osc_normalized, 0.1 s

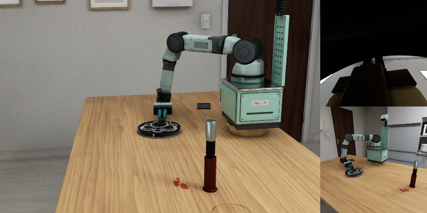R 391 -133 49, 17 96 -22, -98 18 0, 13. Camera 613 1656 594, -11 -96 -26, -99 12 -2

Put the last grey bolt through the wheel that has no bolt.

[-0.002, -0.002, 0.008, 0.000, 0.000, 0.000, 0.72]
